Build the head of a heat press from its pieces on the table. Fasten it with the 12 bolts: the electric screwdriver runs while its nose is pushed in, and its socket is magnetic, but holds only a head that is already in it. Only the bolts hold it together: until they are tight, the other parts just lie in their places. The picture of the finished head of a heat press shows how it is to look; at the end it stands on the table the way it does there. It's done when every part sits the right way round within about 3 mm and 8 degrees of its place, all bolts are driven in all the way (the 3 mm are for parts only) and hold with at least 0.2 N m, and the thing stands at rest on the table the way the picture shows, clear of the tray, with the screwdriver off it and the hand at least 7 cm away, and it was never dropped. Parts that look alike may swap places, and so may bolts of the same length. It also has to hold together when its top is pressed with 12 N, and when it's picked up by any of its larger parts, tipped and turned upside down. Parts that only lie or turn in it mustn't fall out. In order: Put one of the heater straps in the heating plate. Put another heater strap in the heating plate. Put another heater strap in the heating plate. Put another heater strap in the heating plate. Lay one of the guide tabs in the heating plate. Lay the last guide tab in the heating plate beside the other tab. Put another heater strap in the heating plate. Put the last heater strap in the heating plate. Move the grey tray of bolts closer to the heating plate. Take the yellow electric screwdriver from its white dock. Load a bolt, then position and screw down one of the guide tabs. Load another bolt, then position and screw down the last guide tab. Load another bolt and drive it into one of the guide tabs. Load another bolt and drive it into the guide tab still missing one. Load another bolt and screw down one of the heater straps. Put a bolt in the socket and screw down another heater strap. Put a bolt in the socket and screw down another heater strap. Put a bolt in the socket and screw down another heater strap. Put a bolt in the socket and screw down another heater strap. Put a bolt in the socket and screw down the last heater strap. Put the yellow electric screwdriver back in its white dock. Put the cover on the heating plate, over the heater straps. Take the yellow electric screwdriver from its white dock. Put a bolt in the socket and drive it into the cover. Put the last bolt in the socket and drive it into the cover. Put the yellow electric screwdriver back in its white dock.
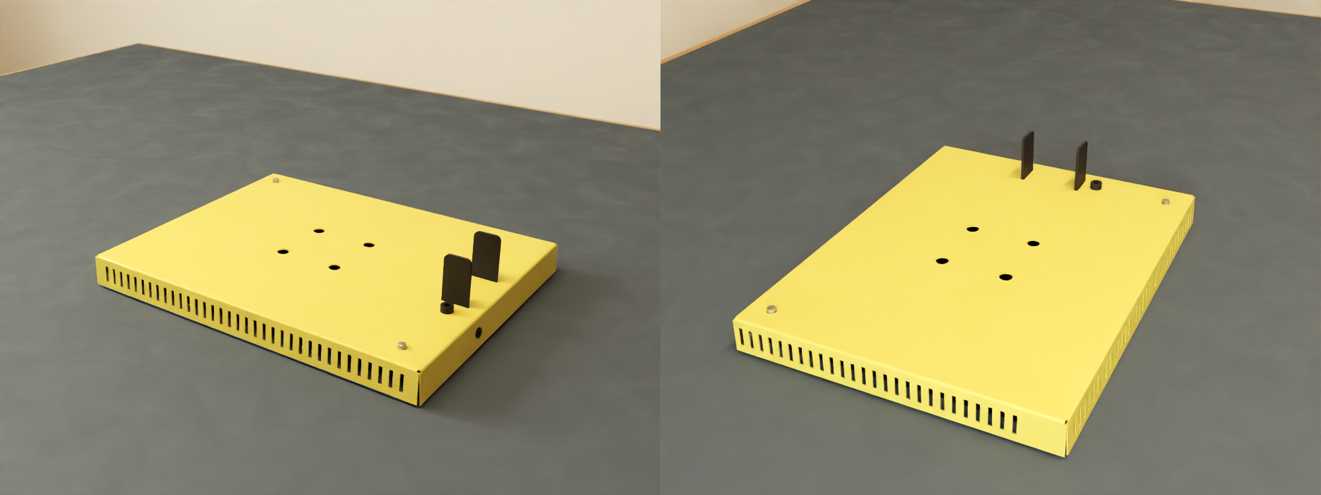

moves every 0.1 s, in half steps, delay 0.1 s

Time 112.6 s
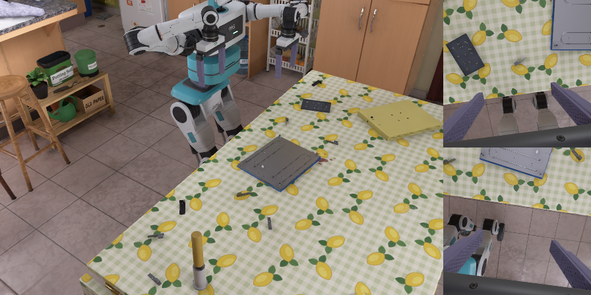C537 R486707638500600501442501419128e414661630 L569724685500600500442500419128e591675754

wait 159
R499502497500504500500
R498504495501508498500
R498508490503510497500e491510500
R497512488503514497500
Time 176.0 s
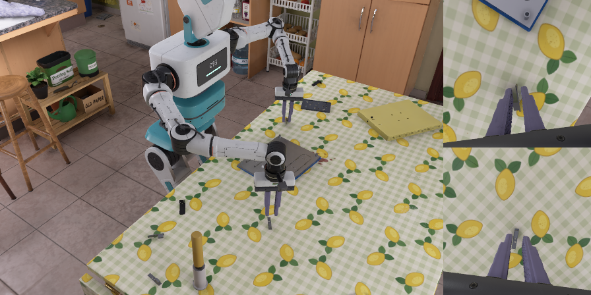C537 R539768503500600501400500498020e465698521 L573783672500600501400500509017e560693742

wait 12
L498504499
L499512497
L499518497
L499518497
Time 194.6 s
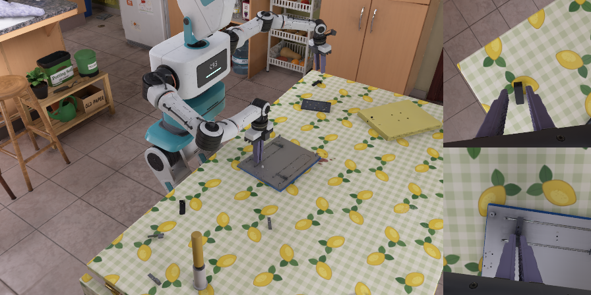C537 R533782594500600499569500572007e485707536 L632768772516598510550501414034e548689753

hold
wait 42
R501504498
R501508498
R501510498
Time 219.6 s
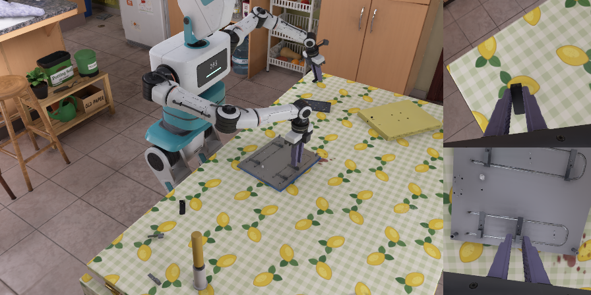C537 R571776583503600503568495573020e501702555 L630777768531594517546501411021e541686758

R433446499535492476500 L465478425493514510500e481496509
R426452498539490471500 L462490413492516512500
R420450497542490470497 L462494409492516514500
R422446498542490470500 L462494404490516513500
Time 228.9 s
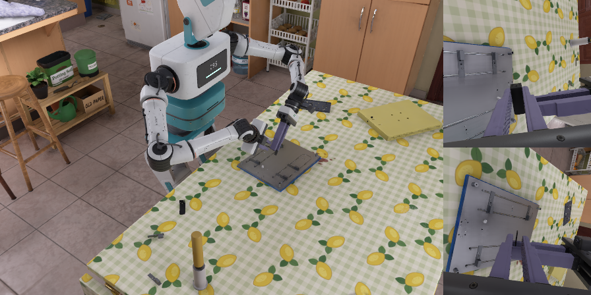C537 R541757587541571557541430558017e445714518 L548760584460571442459430442021e577710698

R508516512
R505516513
R504512511
R504508506
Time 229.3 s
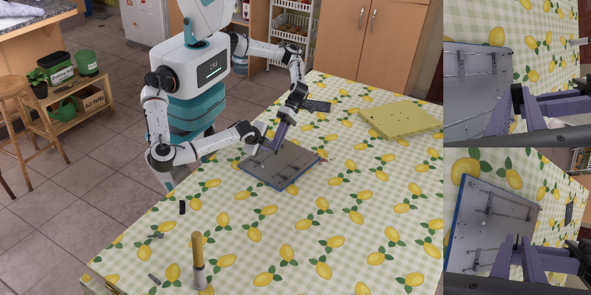C537 R543760589541571557542430558017e447715519 L548760584460571442459430442021e577710698

hold
hold
R500500500500500500483
hold
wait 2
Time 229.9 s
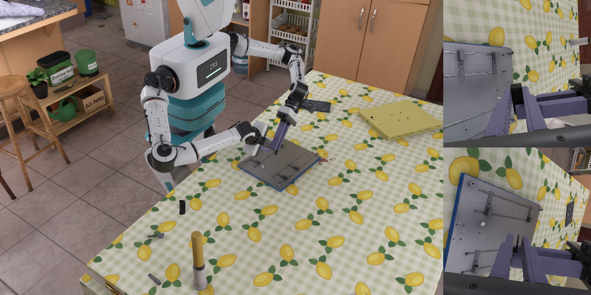C537 R543761590541571557541430558017e448716520 L548760584460571442459430442021e577710698

hold
hold
R501500498500500500500
hold
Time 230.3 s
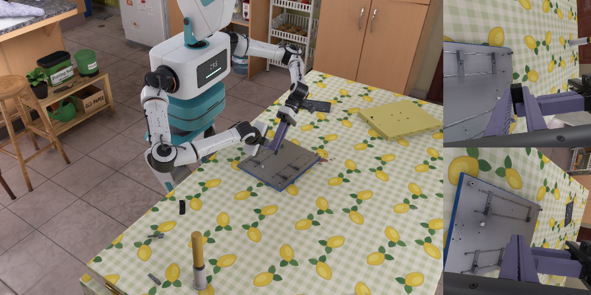C537 R543761590541571558541429557001e448716520 L548760584460571442459429442021e577710699

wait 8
L499500502500500500515
L499500502500500500513
hold
hold
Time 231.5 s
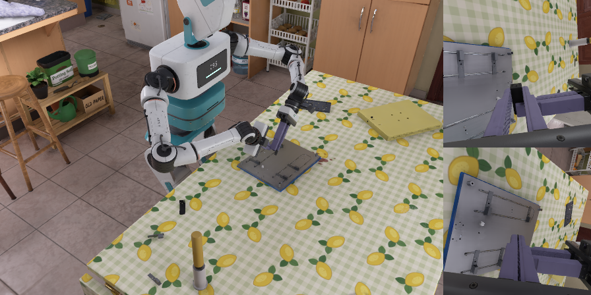C537 R543761590541571558541429558001e448716520 L548760584460571442459429442029e577710699

hold
R499500502 L508490508
L517478521
L529474543506500496500
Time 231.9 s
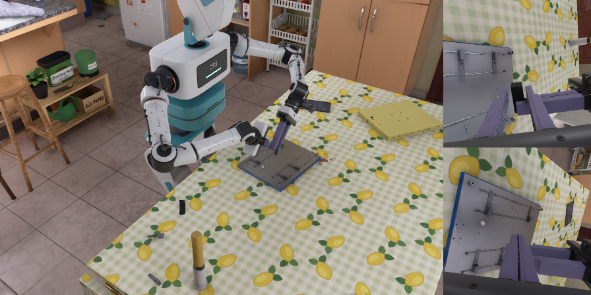C537 R543761590541571557541429558001e448716520 L548760585460571442459429442034e577710699

L538476567516500489500
R503504503496506509500 L545488586524500485500
R506512505491512520500 L545504596531500479500
R514520508484522532500 L545516601535500476500e498460530
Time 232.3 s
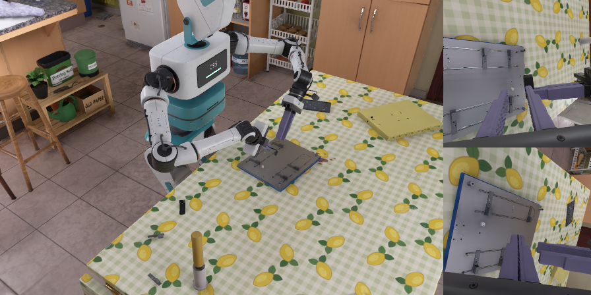C537 R543762590540572556544431558001e449715520 L556755599465579450455439435034e577703708

R517526512477532542500 L543522600537500477500
R517528512471538546500 L543522600537500477500
R516528509469540545500 L547520602537500477500
R515526506467542540500 L547514602537500477500
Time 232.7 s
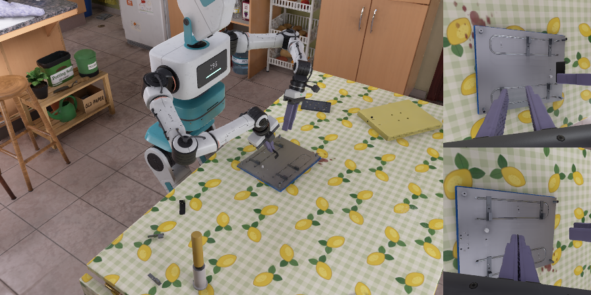C537 R546767593526590536573457553001e468710525 L566759620481594472446466423034e576696715

R514526508464544537500 L541510599534500478500
R512534508467538529500 L534506581528500482500e495482515
R511546505473530521500 L523504556521502487500
R506548501484520512500 L513502530512502492500
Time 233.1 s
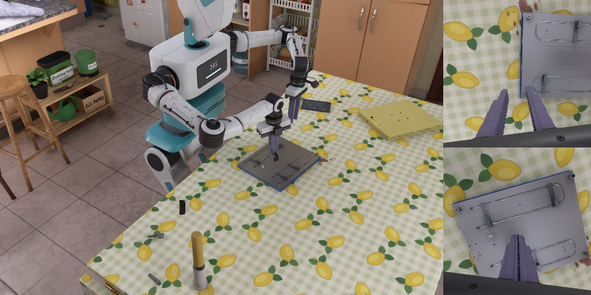C537 R549773595505600508594492533001e489705540 L575761641497600494443494418034e574693719

R502542501493508506500 L504502511505500498500
R500528500
hold
hold
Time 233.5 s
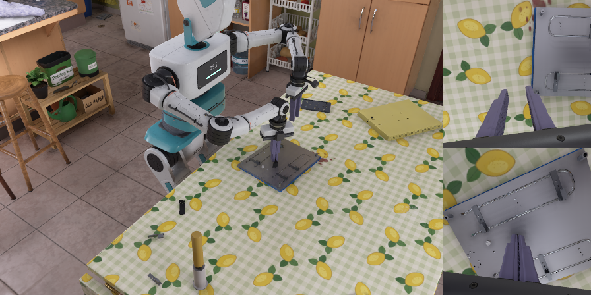C537 R550782595499600500597501525001e494708546 L577761644500600500443500418034e574692720

hold
hold
hold
R500500500
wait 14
R500502500
R500506500500504500500
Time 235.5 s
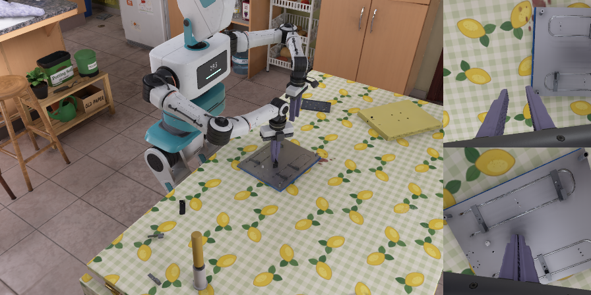C537 R550782595499600500597501525001e494708546 L577761644500600500443500418034e574692720

R502510501501504498500
R501510503501502498500
R499510502
hold
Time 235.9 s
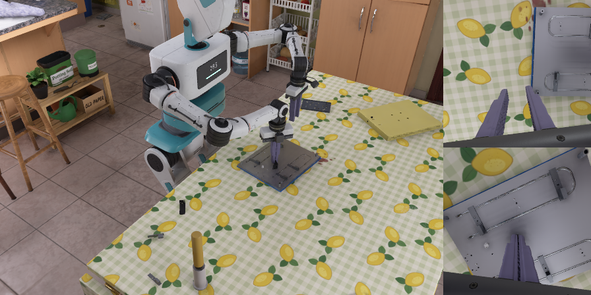C537 R550784595500600500597500523001e493709546 L577761644500600500443500418034e574692720

hold
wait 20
R498504499500500500517
hold
hold
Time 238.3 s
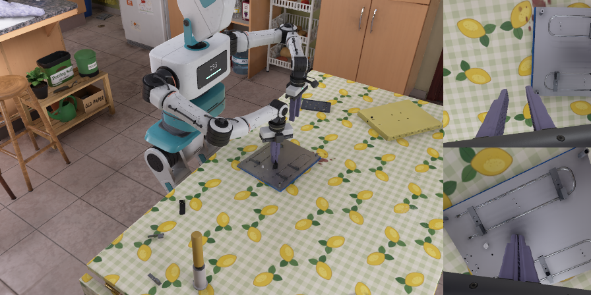C537 R550784595500600500597500523001e493709546 L577761644500600500443500418034e574692720

hold
hold
hold
R500494500
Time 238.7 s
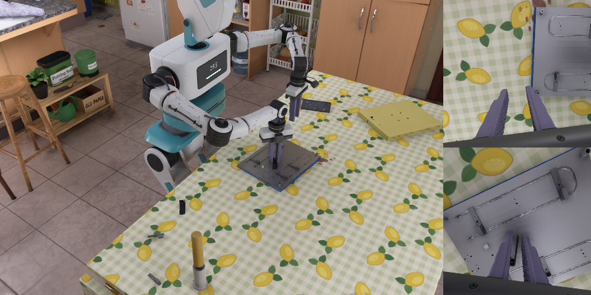C537 R550785595500600500597500523018e493710546 L577761644500600500443500418034e574692720

R500476500
R498458499
R486448492500496500500
R470450480500488500500
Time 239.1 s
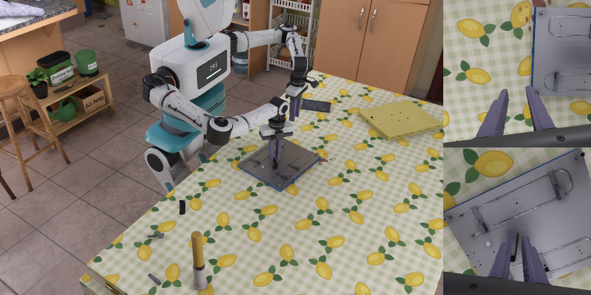C537 R550781595500600500597500523018e493707545 L577761644500600500443500418034e574692720

R445466462500478500500
R424484449499470502500
R417492446499466502500
R416494447499466502500
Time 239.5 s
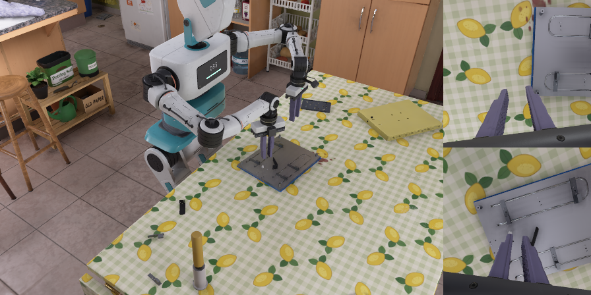C537 R539772587501600500593499538018e485703535 L577761644500600500443500418034e574692720

R415496445499464502500
R413498444499464502500
R413498444501464503500
R416498443501466503500
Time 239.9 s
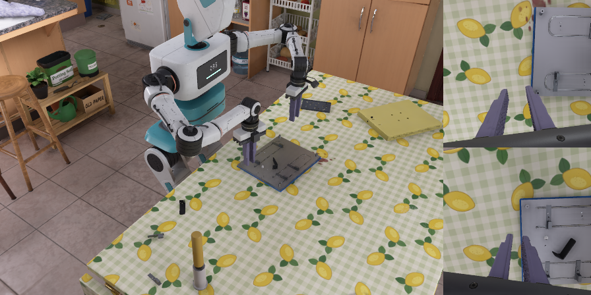C537 R520771576501600499579499561018e467702522 L577761644500600500443500418034e574692720

R416496443499466502500
R413496444499464502500
R414496442499464502500
R413494439499466502500
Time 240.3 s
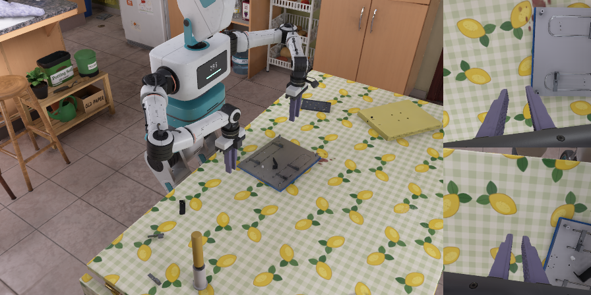C537 R501770563501600500560499580018e443699515 L577761644500600500443500418034e574692720

R414494438499466502500
R416496438499466502503
R417496441499464502500
R413498444499464502500
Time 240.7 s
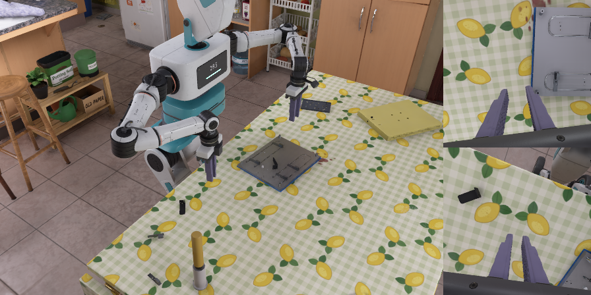C537 R482769550502600500538500593018e415696516 L577761644500600500443500418034e574692720

R410498442499464502500
R410498441499466502496
R417500441499466502500
R423500446499468502500e422488562
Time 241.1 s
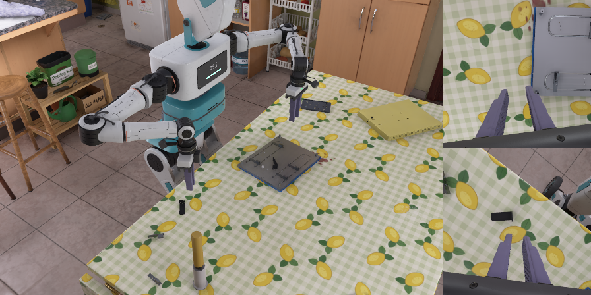C537 R463768537502600500512500599021e389690528 L577761644500600500443500418034e574692720

R442498459500476500500
R461494474500484500500
R480496487499492502500
hold
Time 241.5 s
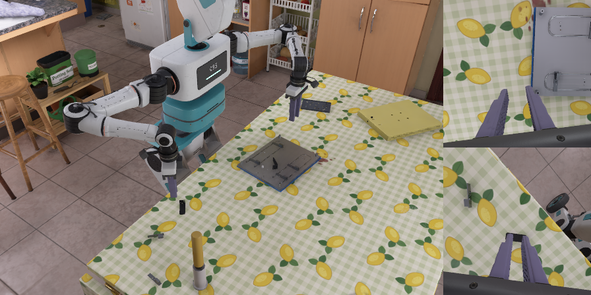C537 R450768528502600500493500600017e376688539 L577761644500600500443500418034e574693720

hold
hold
hold
hold
hold
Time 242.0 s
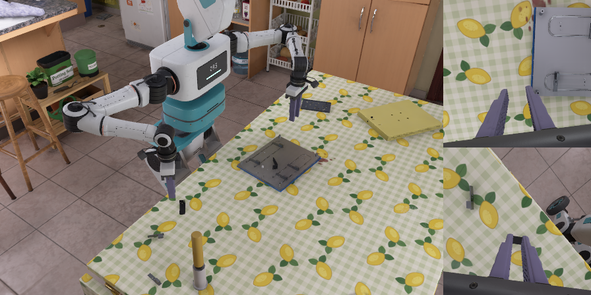C537 R449768528501600500492500600017e375688540 L577761644500600500443500418034e574693720

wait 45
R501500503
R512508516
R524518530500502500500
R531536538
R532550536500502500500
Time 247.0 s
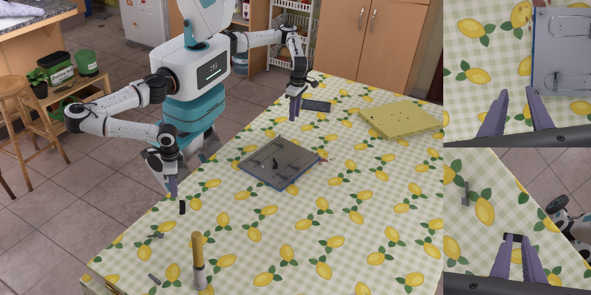C537 R451769531501600500493500600017e378688537 L577761644500600500443500418034e574693720

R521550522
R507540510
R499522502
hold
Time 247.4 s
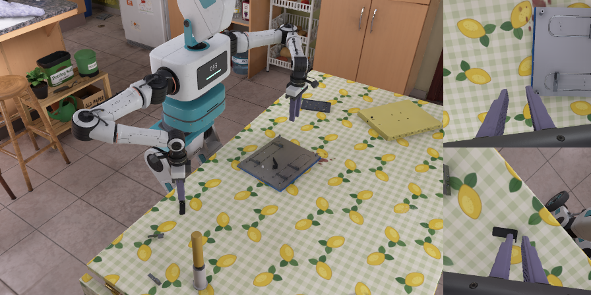C537 R456780536500600500494500600017e385690531 L577761644500600500443500418034e574693720

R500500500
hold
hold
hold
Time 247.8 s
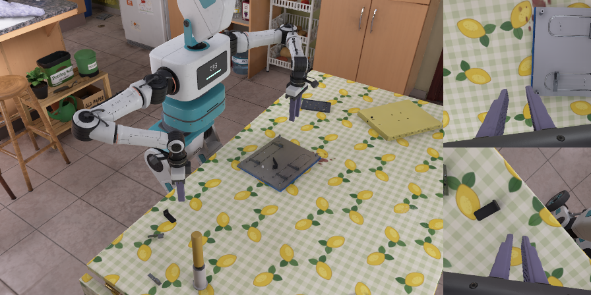C537 R456781536501600500494500600017e385690531 L577761644500600500443500418034e574693720

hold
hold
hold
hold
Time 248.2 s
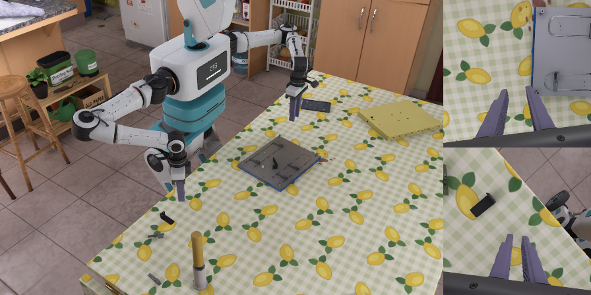C537 R456780536501600500494500600017e385690531 L577761644500600500443500418034e574693720

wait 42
R500498500
R498484499
R495464496
R486450483
R474446471
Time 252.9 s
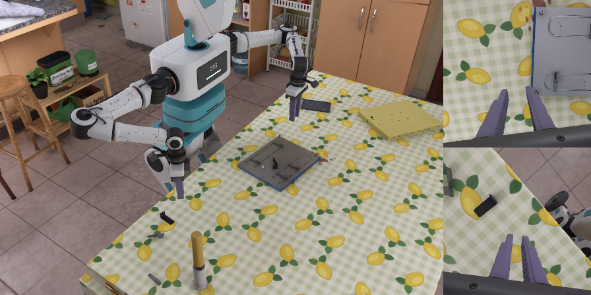C537 R455775535501600500494500600017e383689532 L577761644500600500443500418034e574693720

R471456467e466498531
R477472472
R488488484
hold
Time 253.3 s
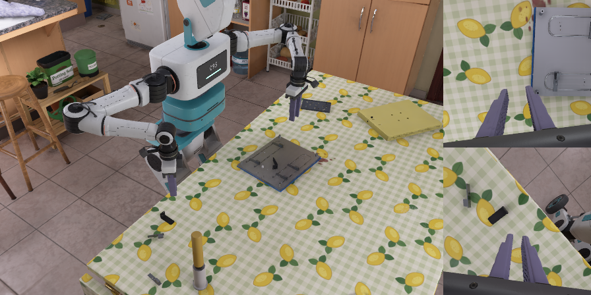C537 R450767529501600500494500600017e376688539 L577761644500600500443500418034e574692720

hold
hold
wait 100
R501500498
R509496495
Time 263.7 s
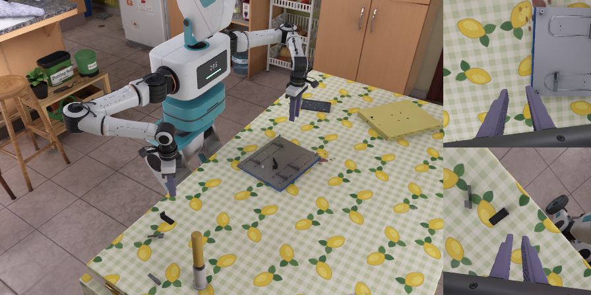C537 R449767529501600500494500600017e376688539 L577761644500600500443500418034e574692720

R524492491499500502500
R541486486
R559480485497500501500
R571476488
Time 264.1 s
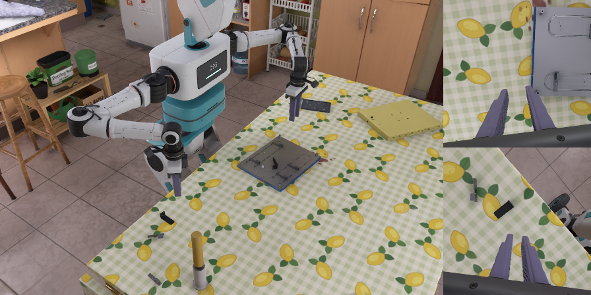C537 R456764527500600499494501600017e381689534 L577761644500600500443500418034e574692720

R579474494
R582472502
R579472509
R570474514501500498500e571514468
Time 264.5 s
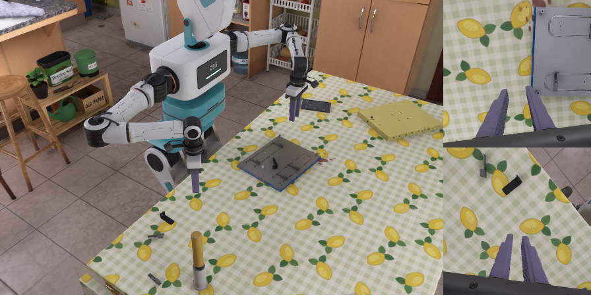C537 R473758526500600499494501600017e397691523 L577761644500600500443500418034e574692720

R555478514
R535486509503500499500 L500498500
R515492505
hold
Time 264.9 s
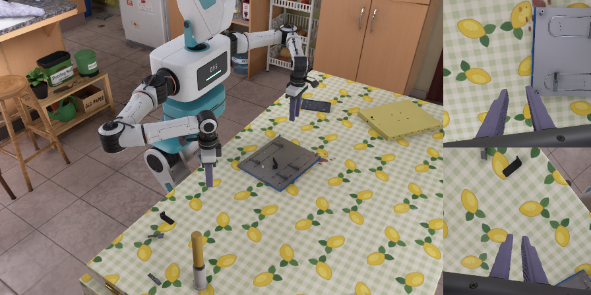C537 R484754528500600500494500600017e410693517 L577761644500600500443500418034e574693720

R500500500
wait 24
R501502498
R506506485504494495500
R512512468509488491500
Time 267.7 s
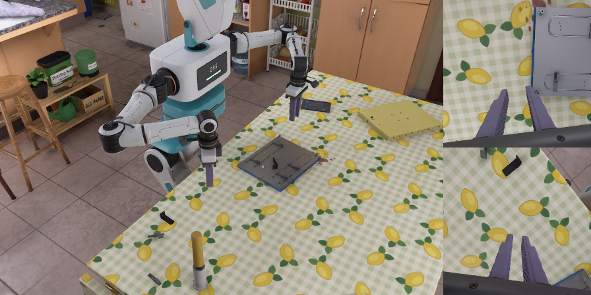C537 R484754528501600500494500600017e410693517 L577761644500600500443500418034e574693720

R518520445515480485500
R522528426520472480500
R515536417520468474500
R503540414520464470500
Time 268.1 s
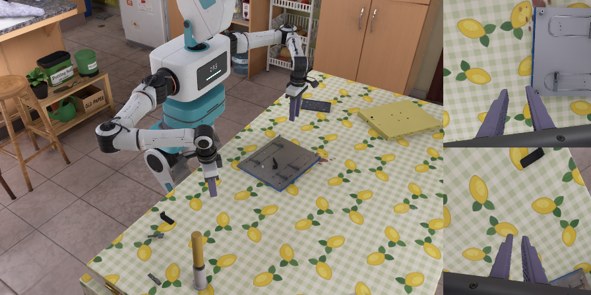C537 R488759517510599512479490597017e407694518 L577761644500600500443500418034e574693720

R474536430519464467500
R449532453517466466500
R426526480514472469500
R413522503511476474500
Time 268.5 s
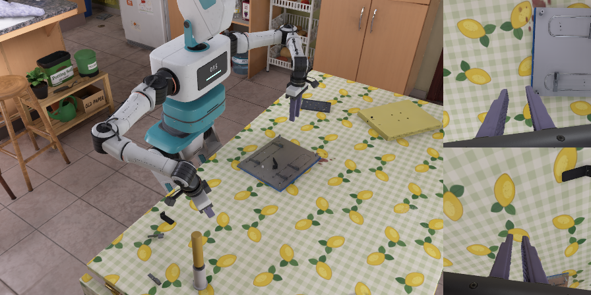C537 R483767502528591531451485586017e401695521 L577761644500600500443500418034e574693720

R405520517508480477500
R401520522507484479500
R402518524506484481500
R404514525506484481500
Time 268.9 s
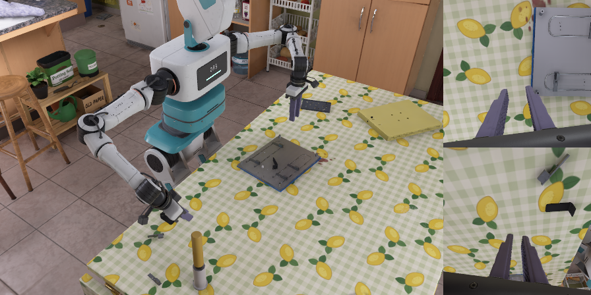C537 R463771505538582542437490577017e388691528 L577761644500600500443500418034e574693720

R403512522506484481500e465490528
R403512522506486481500
R425518526505488483500
R453526532506490487500
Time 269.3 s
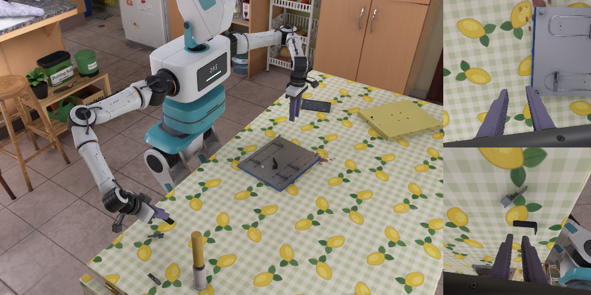C537 R441774510545574550428497569017e380688535 L577761644500600500443500418034e574694720

R484530532
R503528528501498498500
R508518517
hold
